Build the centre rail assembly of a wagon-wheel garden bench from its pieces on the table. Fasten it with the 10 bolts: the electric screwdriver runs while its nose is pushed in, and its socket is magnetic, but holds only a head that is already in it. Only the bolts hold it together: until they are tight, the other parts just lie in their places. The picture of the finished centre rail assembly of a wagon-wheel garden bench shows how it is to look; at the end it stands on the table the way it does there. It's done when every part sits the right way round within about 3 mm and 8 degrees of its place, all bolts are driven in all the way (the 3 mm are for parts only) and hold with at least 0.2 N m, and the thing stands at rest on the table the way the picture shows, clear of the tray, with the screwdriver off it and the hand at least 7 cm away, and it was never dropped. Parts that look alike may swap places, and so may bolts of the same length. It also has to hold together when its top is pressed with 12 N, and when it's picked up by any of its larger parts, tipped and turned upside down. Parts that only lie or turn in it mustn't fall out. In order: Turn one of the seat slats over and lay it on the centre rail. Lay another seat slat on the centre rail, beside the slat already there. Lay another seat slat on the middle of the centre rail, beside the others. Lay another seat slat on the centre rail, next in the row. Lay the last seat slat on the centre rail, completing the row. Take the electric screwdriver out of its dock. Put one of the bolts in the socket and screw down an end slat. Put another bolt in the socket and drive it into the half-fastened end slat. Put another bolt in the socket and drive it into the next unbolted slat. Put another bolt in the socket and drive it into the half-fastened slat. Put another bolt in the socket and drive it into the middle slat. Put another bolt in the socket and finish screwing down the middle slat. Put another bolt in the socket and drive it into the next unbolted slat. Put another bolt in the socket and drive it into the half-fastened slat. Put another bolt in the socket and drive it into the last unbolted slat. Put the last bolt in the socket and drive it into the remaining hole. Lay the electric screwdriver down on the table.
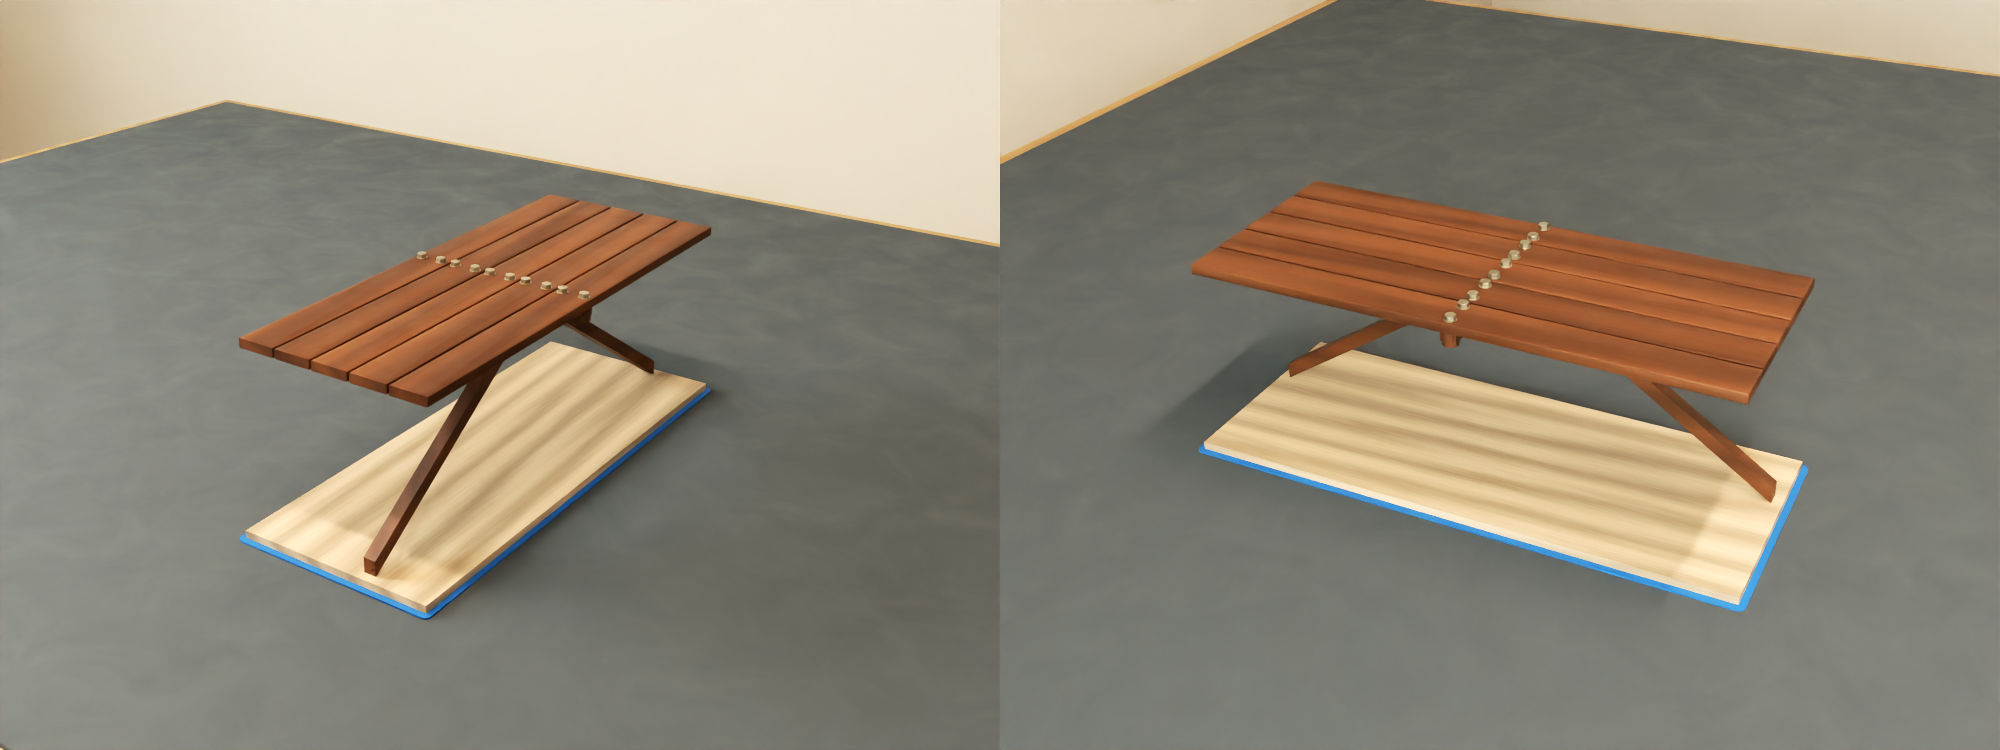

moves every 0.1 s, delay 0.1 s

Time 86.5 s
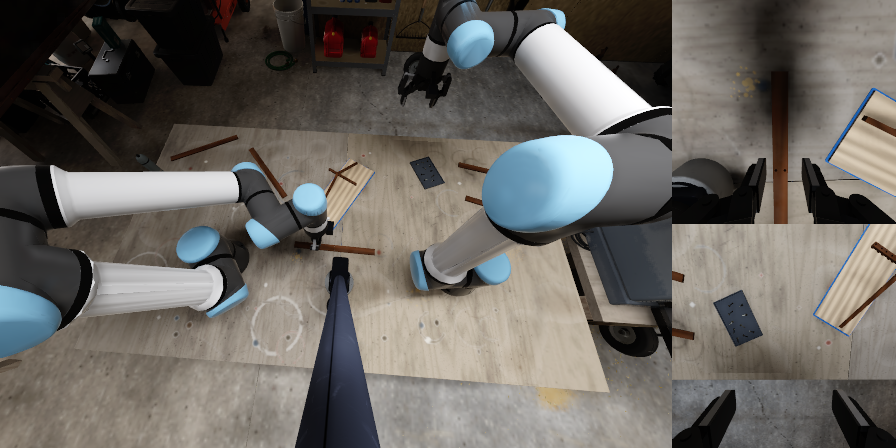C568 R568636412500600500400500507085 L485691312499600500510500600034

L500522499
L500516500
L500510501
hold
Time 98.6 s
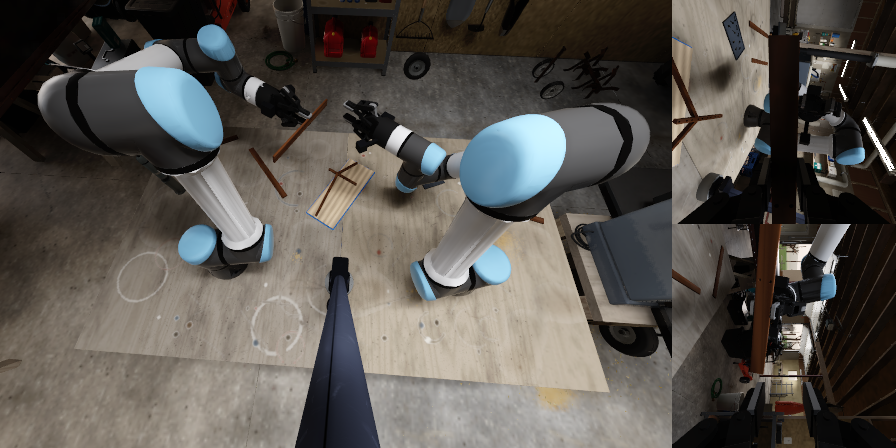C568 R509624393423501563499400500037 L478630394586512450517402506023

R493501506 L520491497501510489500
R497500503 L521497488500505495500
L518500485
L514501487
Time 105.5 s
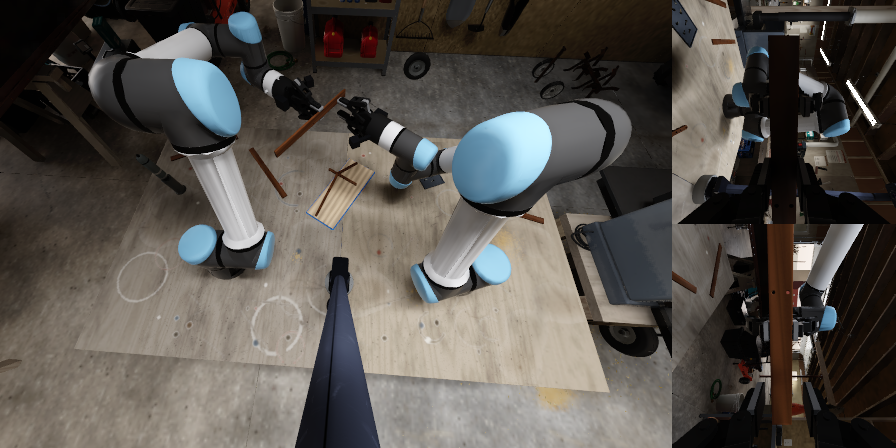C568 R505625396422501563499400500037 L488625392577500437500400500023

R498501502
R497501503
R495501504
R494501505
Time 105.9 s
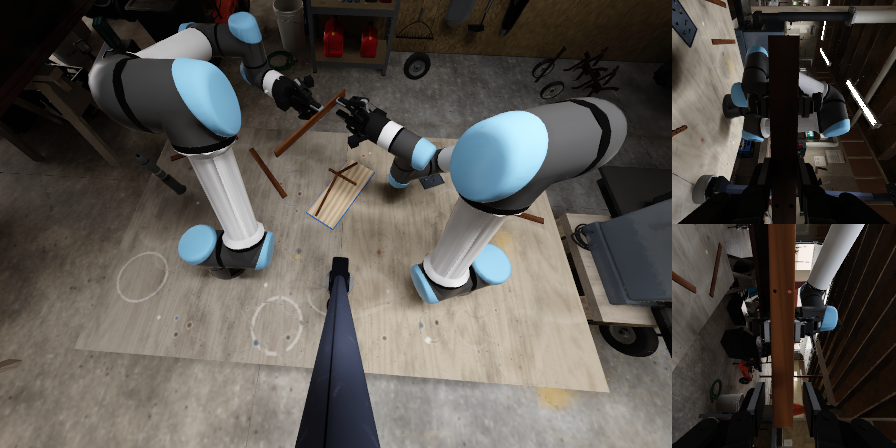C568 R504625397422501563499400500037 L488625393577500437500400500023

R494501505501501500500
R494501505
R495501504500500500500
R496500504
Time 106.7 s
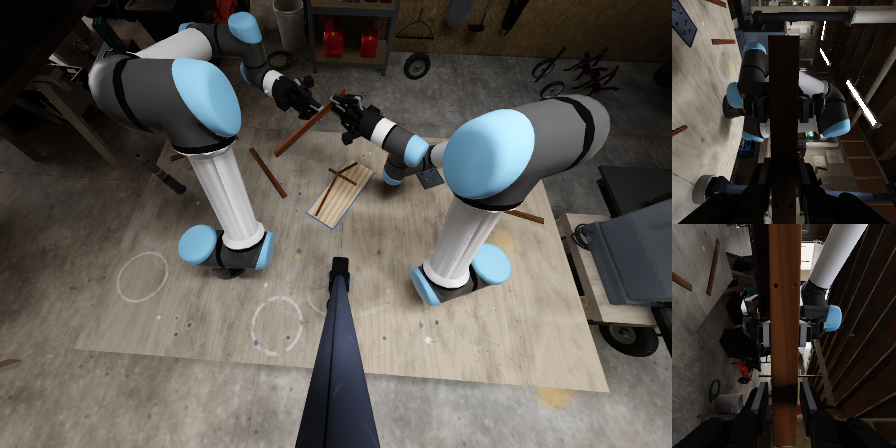C568 R500626400423500563499400500024 L488625393577500437500400500023

hold
hold
hold
R500500500500500500490
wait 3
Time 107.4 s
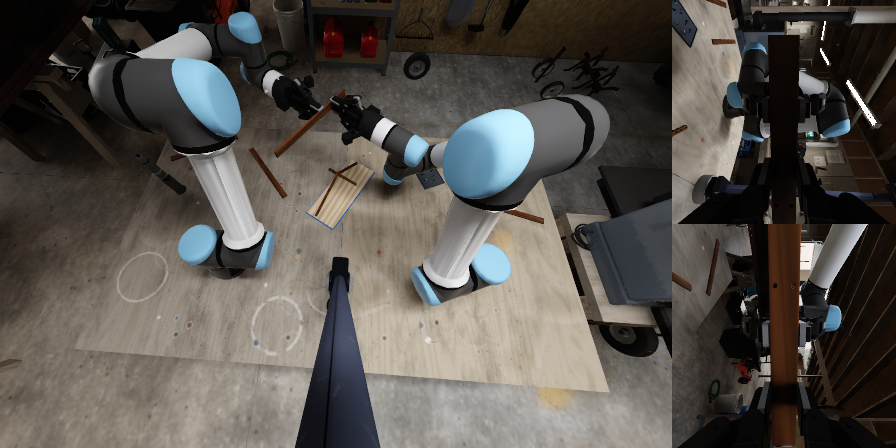C568 R500625400423500563499400500023 L488625393577500437500400500023

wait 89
L500500500500500499514
L500500500500500499511
hold
hold
hold
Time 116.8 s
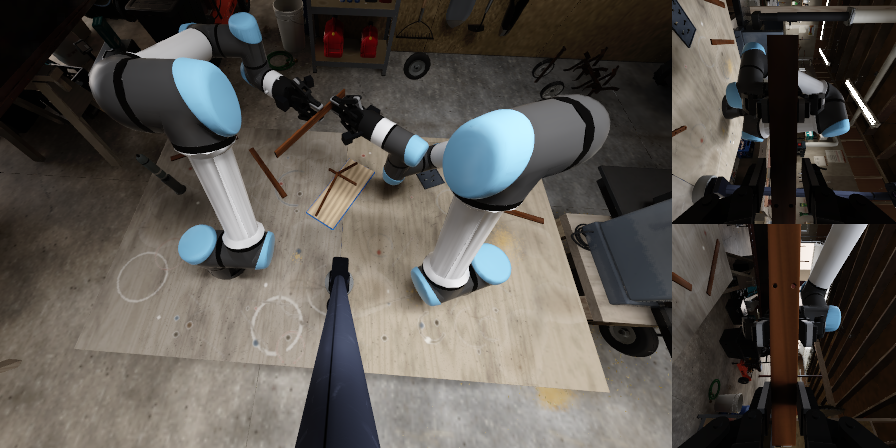C568 R500626400423500563499400500023 L488625393577500437499400500034

R502500498 L498500502
R505500496 L495501505
R509501493499500499500 L490501509
R513502489499500498500 L485501512
R514506489495500493500 L479503514502501500500
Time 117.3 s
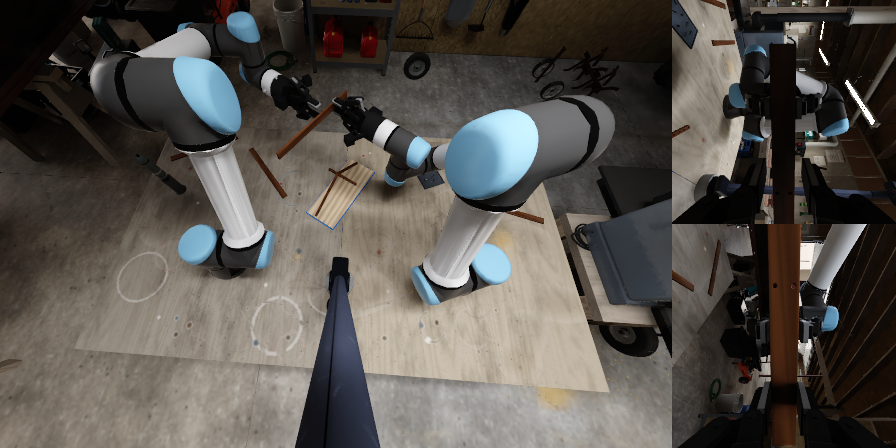C568 R503626398423501564498400500023 L485626395577500437499400500034

R513513492490499486500 L474507516505504500500
R512519495484499480500 L472513509512510500500
R514523495481499475500 L472521500520517500500
R515526495479500472500 L475527492526521500500
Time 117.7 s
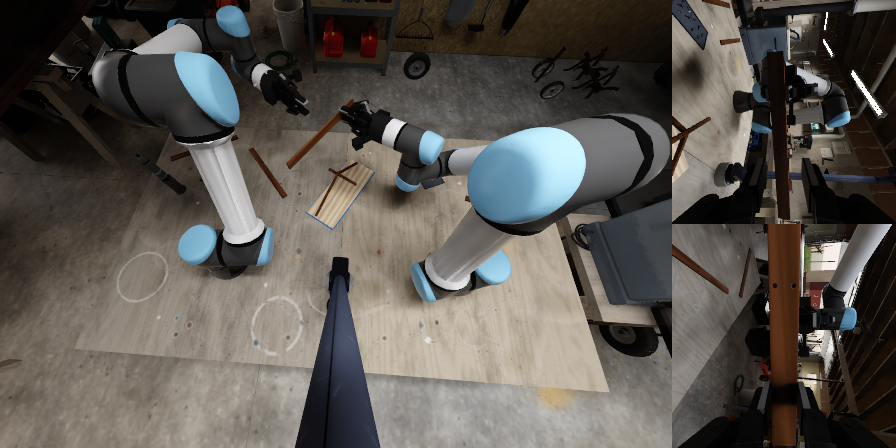C568 R508631395424522561481403512023 L475629400573506432499400491034

R516527494478499470500 L475532489529523500500
R516526494478499470500 L476533489529523500500
R516525493478499470500 L475532491529523500500
R515525493479499470500 L475532491530523500500
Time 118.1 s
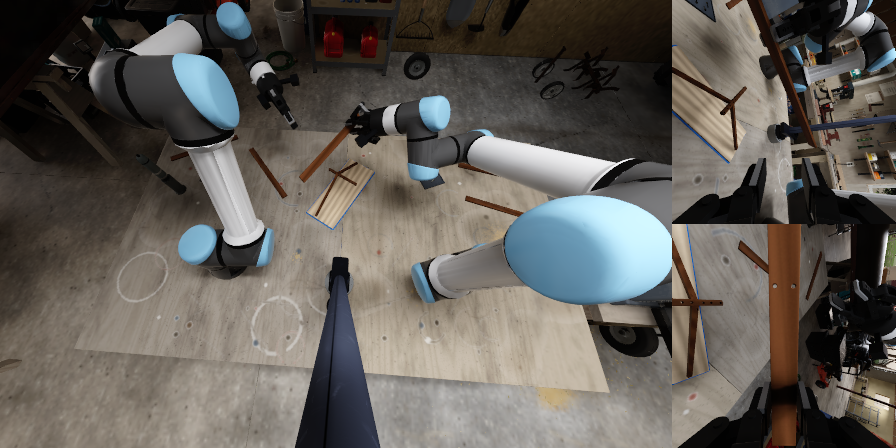C568 R515644393445572542441430541023 L462644396546539420487414451034

R516524493479499470500 L475531491530523501500
R516525493479499470500 L474531491531524501500
R514526493480499472500 L474530492531523501500
R510528495484499477500 L475530491531523500500
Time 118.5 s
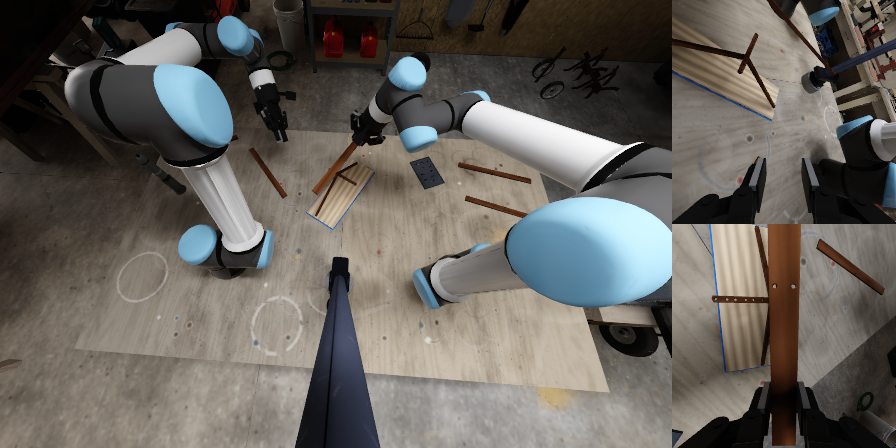C568 R522656390481597515420476555023 L451658393521571433464441427034

R506531497489499485500 L476529491530523500500
R503531499494500492500 L476529491531524501500
R501526500498500497500 L477529492531523501500
R500519501 L478532492530522500500
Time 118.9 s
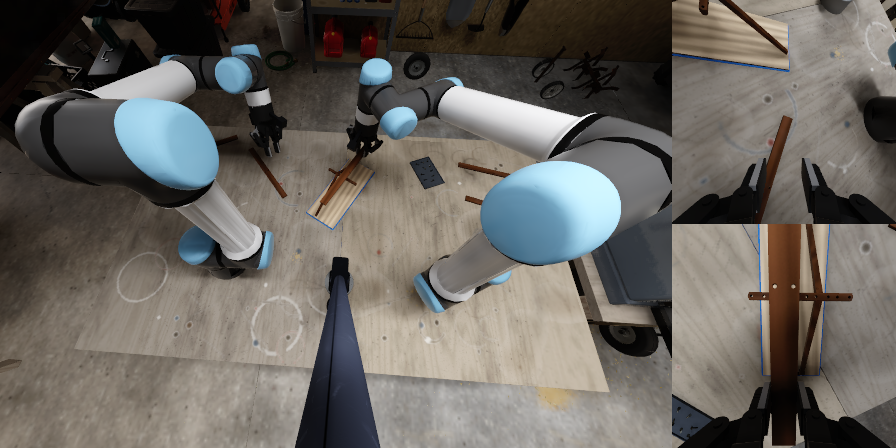C568 R524668389500600500417500556023 L440671390504593464438474426034

R500514501 L479536493528521500500
R500508500 L484538495522516500500
L491538497513509501500
L496534498506504501500
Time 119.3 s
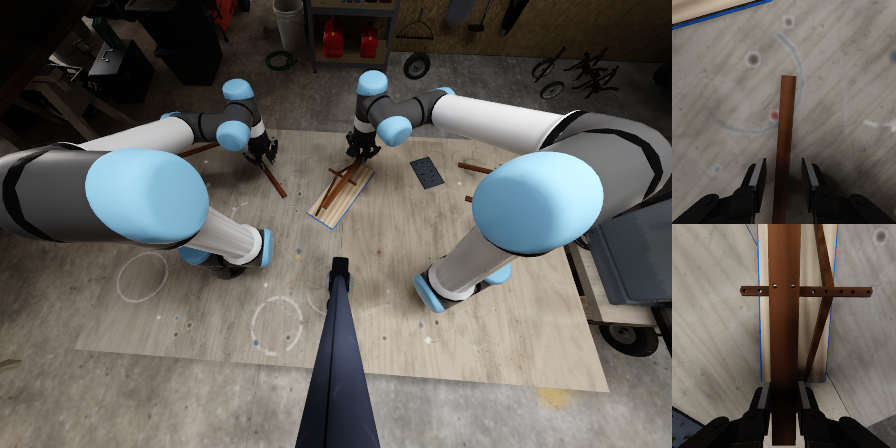C568 R524674389500600500417500556023 L432686388500600496420498439034

R500500500 L498529498
L499521499
L500515499
L500509500
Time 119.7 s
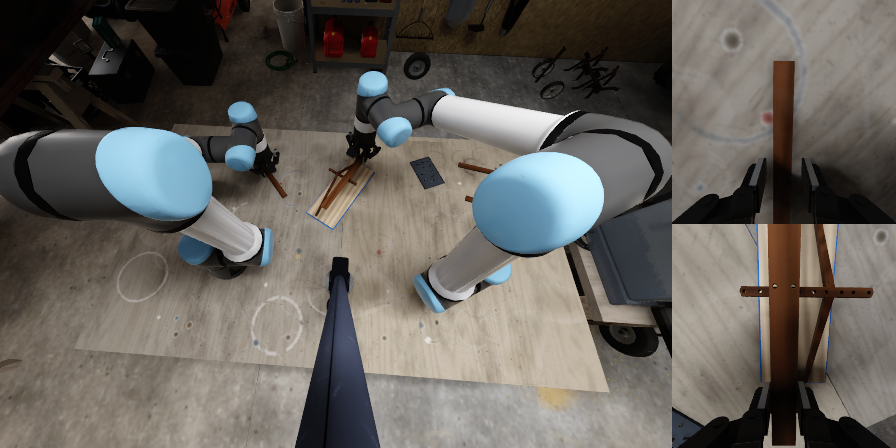C568 R524674389500600500417500556023 L431697387499600499419499441034

R499500500
hold
hold
hold
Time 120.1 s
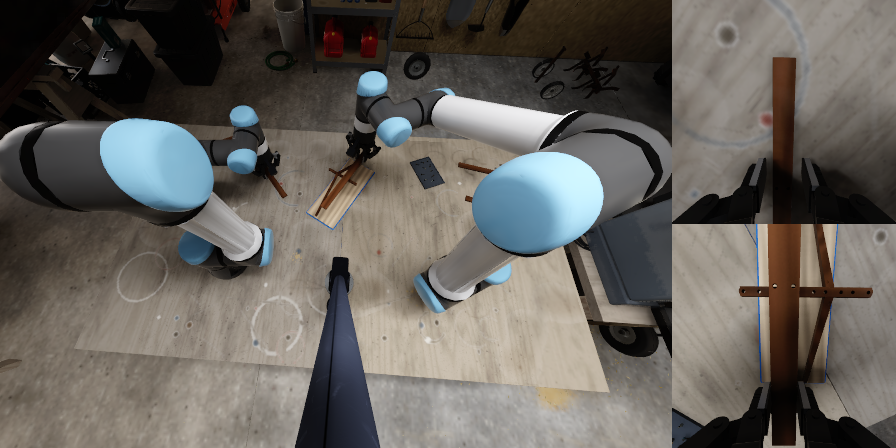C568 R524674389500600500417500556023 L431699387499600500419499441034

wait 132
R502501499
R505502498
R507503496500501500500
R508503495
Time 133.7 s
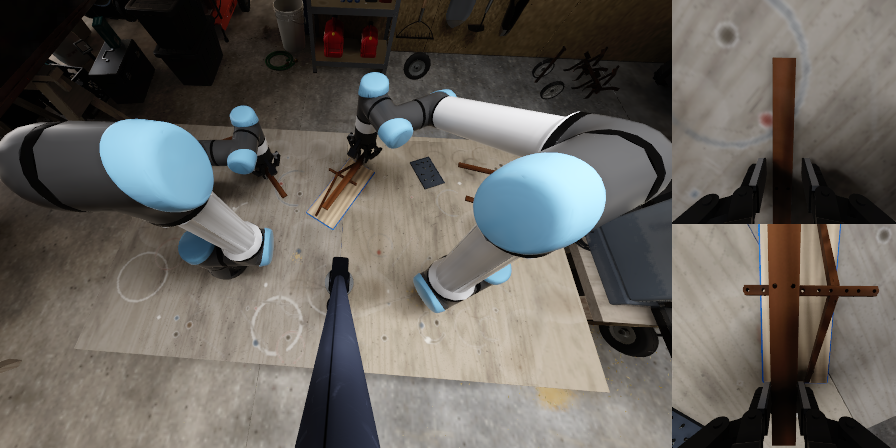C568 R526675388500600500417500556023 L431699387499600500419499441034

R508503495
R508503494
R507503495
R506503497
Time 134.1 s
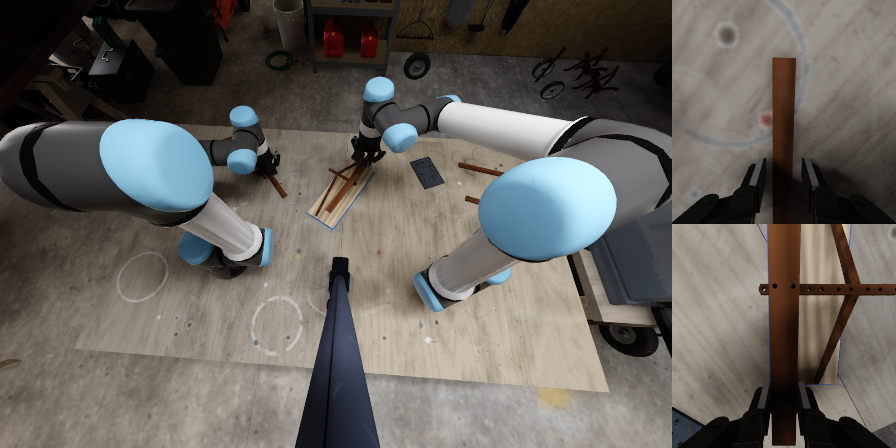C568 R529676386500600500417500556023 L431699387499600500419499441034

R505503498
R503502498
R502502498
R501502499
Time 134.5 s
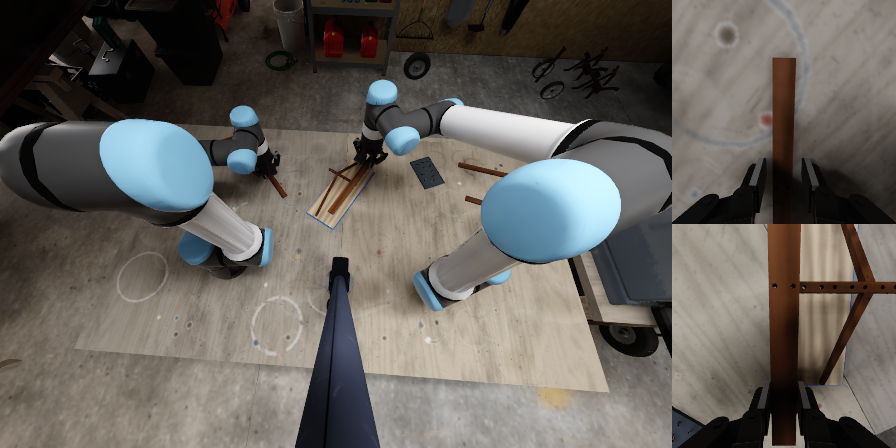C568 R531677385500600500417500556023 L431699387499600500419499441034

hold
hold
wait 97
L499501502
L499503504
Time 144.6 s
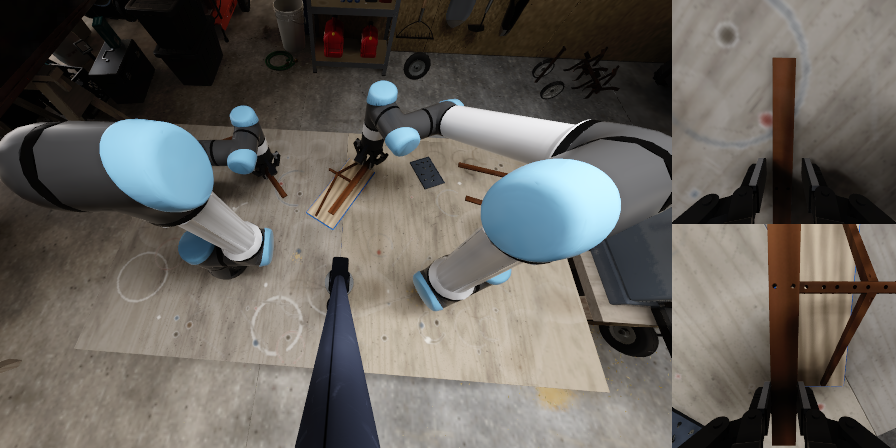C568 R531677385500600500417500556023 L431699388499600500419499441034

L499504504
L498505502501501500500
L498505502
L499505502
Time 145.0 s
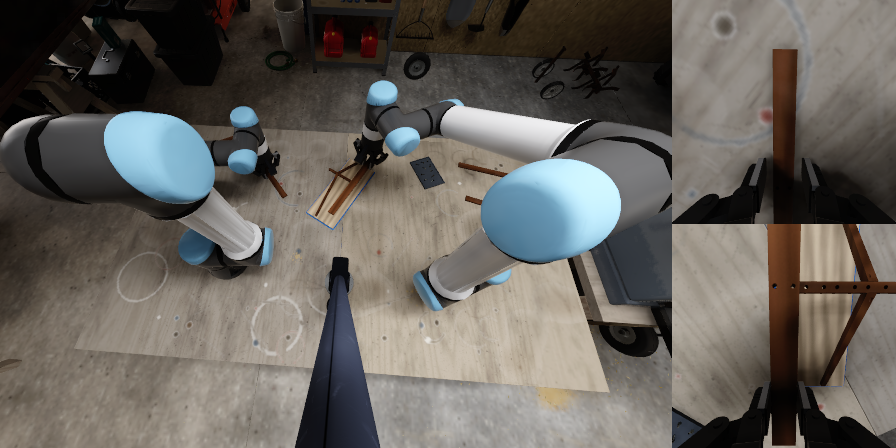C568 R531677385500600500417500556023 L430701389499600501419500442034

L500505501
L500506501
L500506500
L500506500
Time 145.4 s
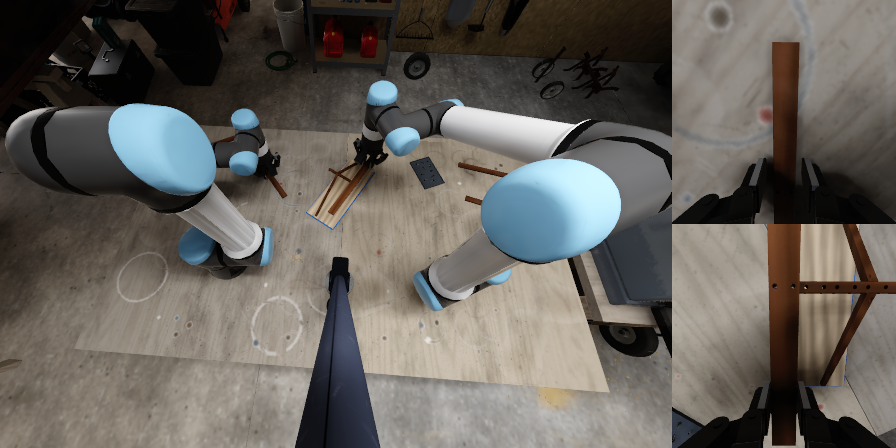C568 R531677385500600500417500556023 L430704389499600500419500442034

L500505500
L500505500
L500505500
L500505500
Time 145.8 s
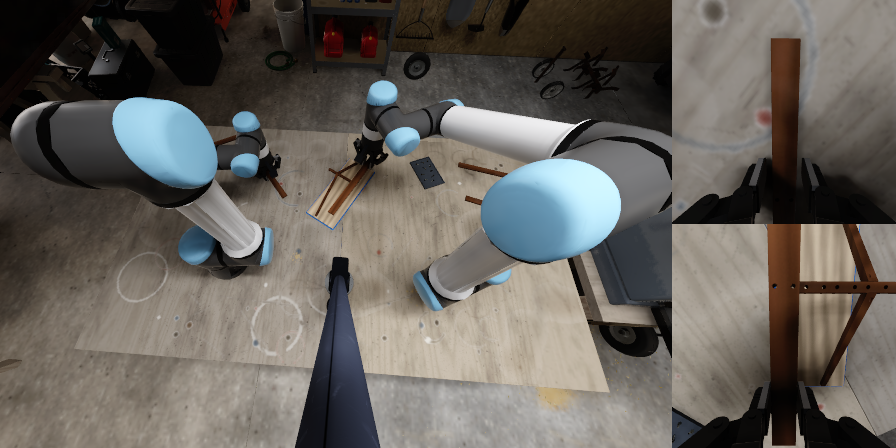C568 R531677385500600500417500556023 L430706389499600501419500442034

L500504500
L500503500
L500503500
L500503500
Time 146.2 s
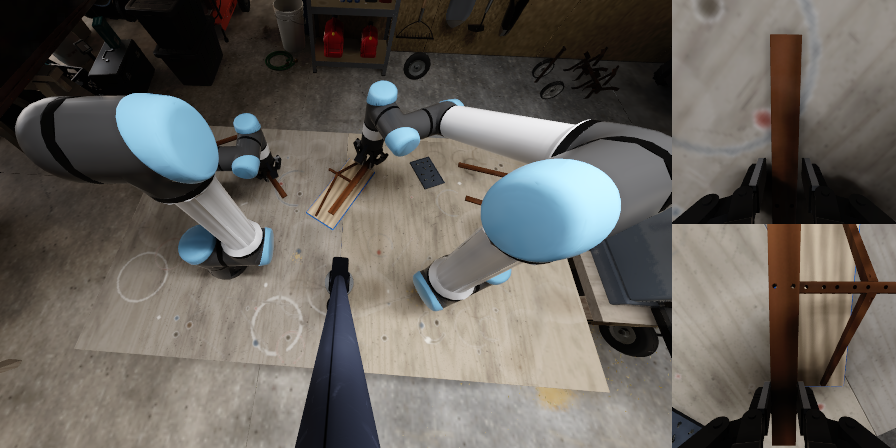C568 R531677385500600500417500556023 L430707390499600501419500442034

R500500500 L500500500500500500480
hold
hold
hold
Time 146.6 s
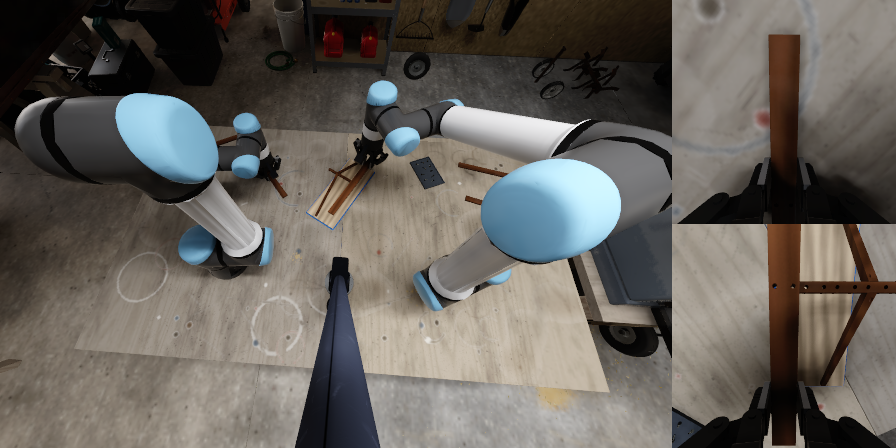C568 R531677385500600500417500556023 L430707390499600501419500442023

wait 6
R500500500500500500514
R500500500500500500507
hold
hold
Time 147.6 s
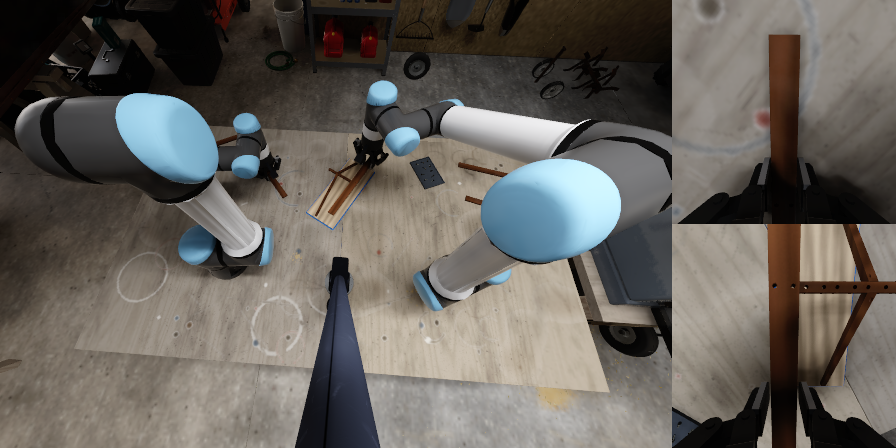C568 R531677385500600500417500556030 L430707390499600501419500442023

R500498500 L500499500
R500495500 L500495500
R500489500 L500489500
R500484500 L500481501
